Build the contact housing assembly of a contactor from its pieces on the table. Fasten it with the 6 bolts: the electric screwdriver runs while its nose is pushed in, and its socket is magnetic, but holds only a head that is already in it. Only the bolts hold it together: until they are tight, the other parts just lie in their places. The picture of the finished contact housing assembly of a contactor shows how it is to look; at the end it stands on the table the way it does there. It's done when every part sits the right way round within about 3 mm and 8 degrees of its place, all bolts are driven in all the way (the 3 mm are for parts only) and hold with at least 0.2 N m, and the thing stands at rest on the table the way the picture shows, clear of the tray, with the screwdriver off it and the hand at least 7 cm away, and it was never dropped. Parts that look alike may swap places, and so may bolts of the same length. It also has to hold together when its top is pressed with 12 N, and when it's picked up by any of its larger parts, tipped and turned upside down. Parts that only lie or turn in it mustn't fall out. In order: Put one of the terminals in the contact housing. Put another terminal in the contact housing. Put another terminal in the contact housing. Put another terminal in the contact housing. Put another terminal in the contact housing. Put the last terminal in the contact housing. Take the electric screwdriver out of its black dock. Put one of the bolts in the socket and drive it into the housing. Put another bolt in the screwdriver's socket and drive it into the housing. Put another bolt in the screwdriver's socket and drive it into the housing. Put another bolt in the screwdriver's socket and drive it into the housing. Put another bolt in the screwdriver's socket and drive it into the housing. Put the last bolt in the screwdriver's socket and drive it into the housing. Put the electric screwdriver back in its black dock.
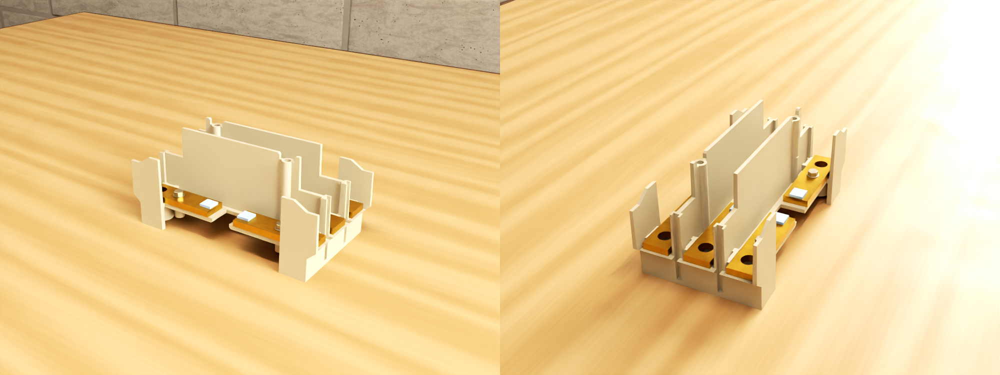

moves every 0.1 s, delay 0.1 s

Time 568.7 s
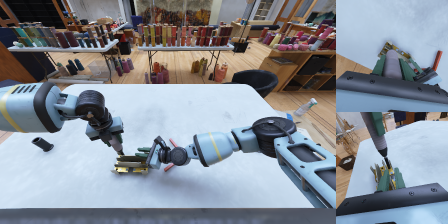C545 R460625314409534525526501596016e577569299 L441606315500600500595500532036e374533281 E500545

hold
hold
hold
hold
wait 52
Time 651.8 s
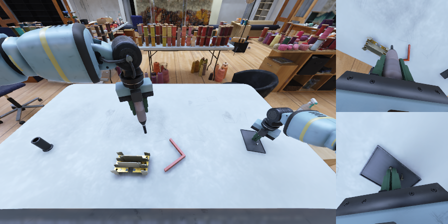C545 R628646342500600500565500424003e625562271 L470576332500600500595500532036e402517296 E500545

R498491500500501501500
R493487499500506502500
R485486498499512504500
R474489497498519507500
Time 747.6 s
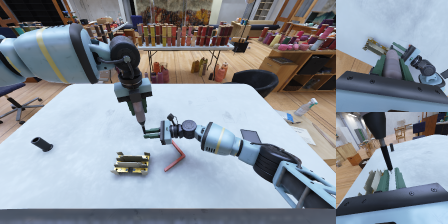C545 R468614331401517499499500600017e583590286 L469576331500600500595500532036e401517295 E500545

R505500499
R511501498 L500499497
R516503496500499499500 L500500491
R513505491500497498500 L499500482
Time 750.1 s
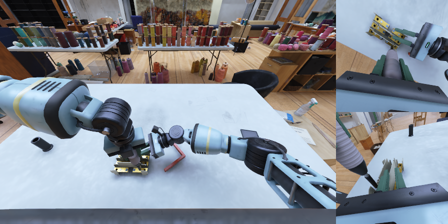C545 R458624312409533476474501597017e574586291 L465600298500600500595500532036e391525292 E500545

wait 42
L500500501
L500501501
L500502501
L499502501
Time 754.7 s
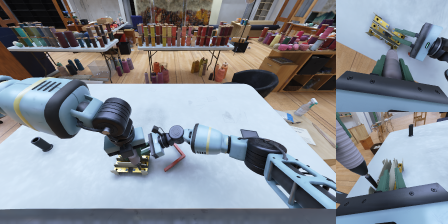C545 R458624312409533476474501597017e574585291 L465601298500600500595500532036e391525292 E500545

L499502500
hold
L500502500
hold
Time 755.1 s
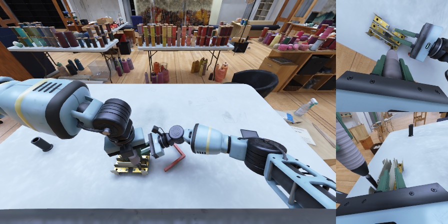C545 R458625312409533476474501597017e574585291 L465601298500600500595500532036e390526292 E500545

hold
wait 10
L499500500
L499499500
L499499500
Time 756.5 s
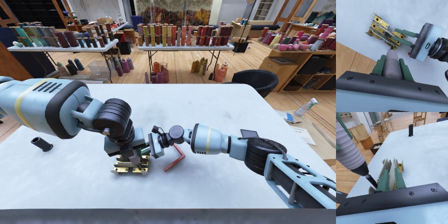C545 R458624312409533476474501597017e574585291 L464601298500600500595500532036e390525292 E500545

L499499501
hold
L499498501
hold
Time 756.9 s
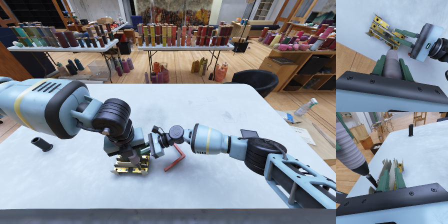C545 R458624312409533476474501597017e574585291 L464601298500600500595500532036e390526292 E500545

L500499500500500501500
L501500499
R501504500501500499500
hold
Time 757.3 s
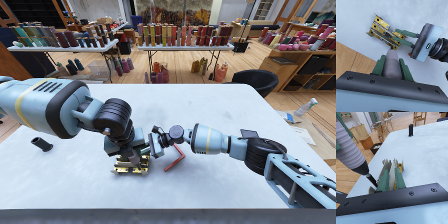C545 R458624312409533476474501597017e574585291 L464601298499600500595501532036e391525292 E500545

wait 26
L501500500
L502500500
L503500500
hold
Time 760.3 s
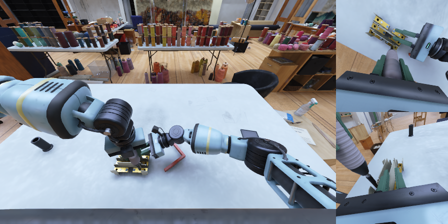C545 R458624312409533476474500597017e574586291 L465601298499600500595501532036e391525293 E500545

L502500501
hold
L500500500
L498500500
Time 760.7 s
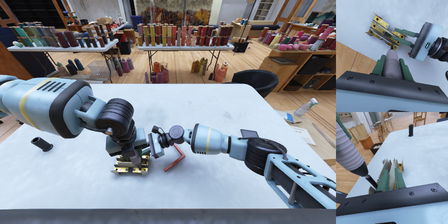C545 R458624312409533476474500597017e574586291 L465601298498600500595501532036e392525293 E500545

hold
hold
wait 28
L499500501
hold
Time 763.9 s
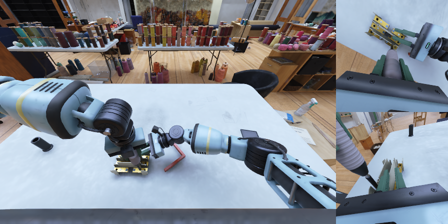C545 R458624312409533476474500597017e574586291 L465601298499600500595500532036e391525293 E500545

L499500502
hold
L499498501
L500498500
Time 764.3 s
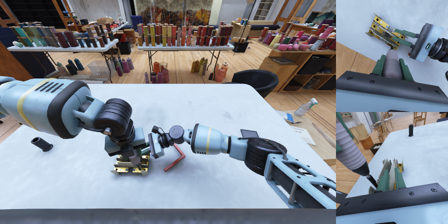C545 R458624312409533476474500597017e574586291 L465601298499600500595501532036e391526293 E500545

hold
L501499500
hold
hold
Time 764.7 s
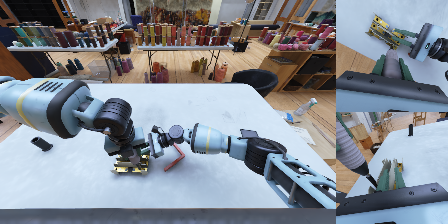C545 R458624312409533476474500597017e574586291 L465601298499600500595501532036e391526293 E500545

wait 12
L501499500
hold
L500500500
hold
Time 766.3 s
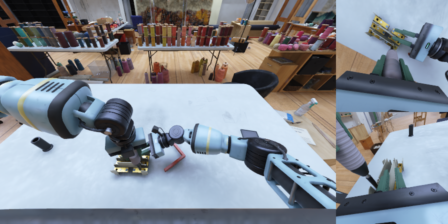C545 R458624312409533476474500597017e574586291 L465601298499600500595501532036e391526293 E500545

L500500500
hold
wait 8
L500499500500500499500
hold
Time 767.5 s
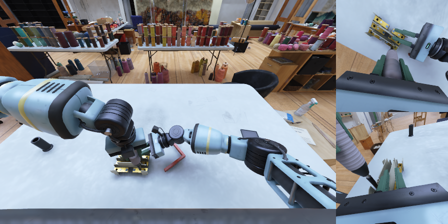C545 R458624312409533476474500597017e574586291 L465601298499600500595501532036e391526293 E500545

L500500501
R500503500 L500502501
R500502500 L500504501
L501505500
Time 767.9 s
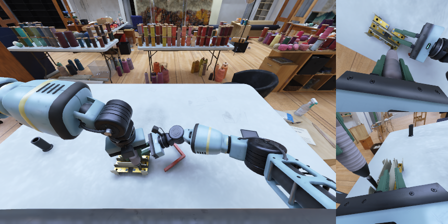C545 R458624312409533476474500597017e574585291 L465602298499600500595500532036e391526293 E500545

R500502501 L501505500
L501505500
L500506500
L500505501
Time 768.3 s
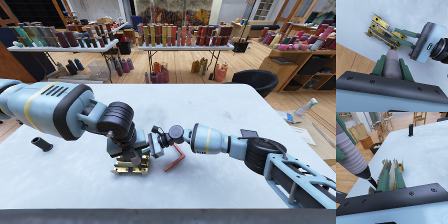C545 R458624312409533476474500597017e574585292 L465604298499600500595501532036e392527294 E500545

hold
hold
L501504500
hold
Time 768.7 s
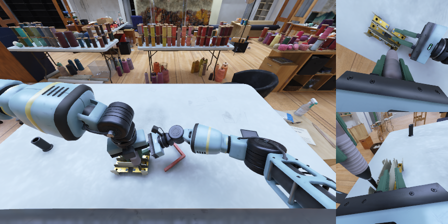C545 R458624312409533476474500597017e574585292 L465604299499600500595501532036e392528294 E500545

hold
L500504500
hold
L501504500
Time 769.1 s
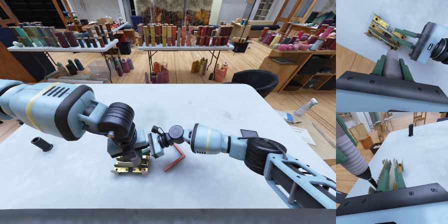C545 R458624312409533476474500597017e574585292 L465604298499600500595501532036e392528294 E500545

hold
hold
hold
L500504500
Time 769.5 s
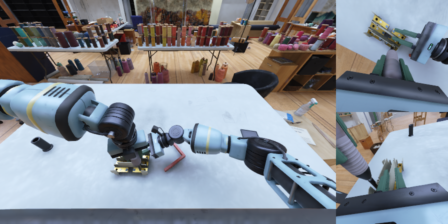C545 R458624312409533476474500597017e574585292 L465605298498600500595501532036e392528294 E500545

hold
L500504500
hold
L500504501
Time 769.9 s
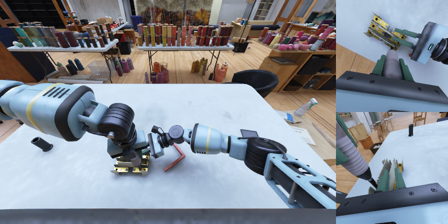C545 R458624312409533476474500597017e574585292 L465605298499600500595501532036e392528294 E500545

hold
L500505501
hold
hold
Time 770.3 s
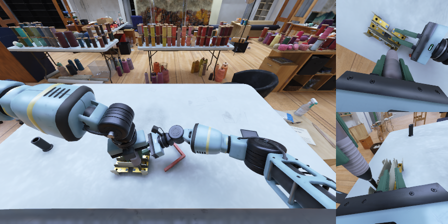C545 R458624312409533476474500597017e574585292 L465605299499600500595501532036e392528294 E500545

hold
hold
hold
hold
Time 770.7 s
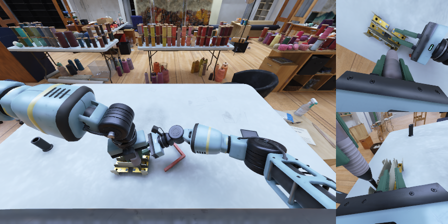C545 R458624312409533476474500597017e574585292 L465605299499600500595501532036e392528294 E500545

hold
hold
hold
hold
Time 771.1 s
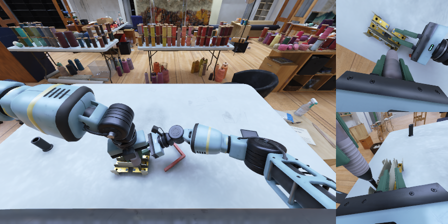C545 R458624312409533476474500597017e574585292 L465605299499600500595501532036e392528294 E500545

hold
hold
hold
hold
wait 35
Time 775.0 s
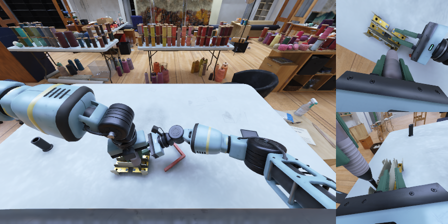C545 R458624312409533476474500597017e574585292 L465605299499600500595501532036e392528294 E500545

hold
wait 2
E506500
E521500
E538500
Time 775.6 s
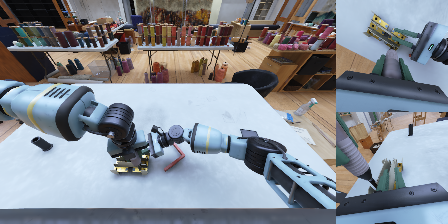C545 R459624312409533476475500597017e575585291 L465605299499600500595501531036e392528294 E500545

E542500
E530500
hold
hold
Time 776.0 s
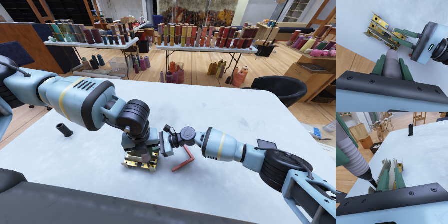C545 R471624317406533490490500599017e583585279 L476605303499600500599501517036e403528309 E509545

hold
hold
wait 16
L500501500
L500499500
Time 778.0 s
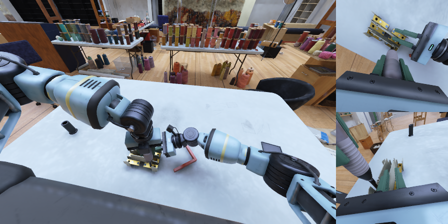C545 R473624318406533492491500600017e583585277 L477605303499600500599501515036e404528311 E510545

L500497500
L500491500
L501482500
R501500499 L501471500
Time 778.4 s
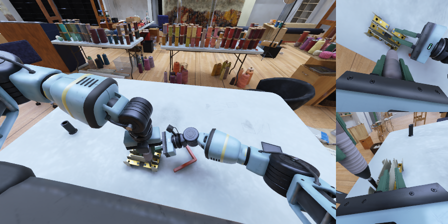C545 R473624317406533492491500600017e583585277 L477602303500600500599500515036e403527310 E510545

R501496499500500499511 L500466500
R504490500500500498500 L496466502
R508485500501500497536 L491470504500499500500
R520485500501500494500 L481478507500497500500e480489487
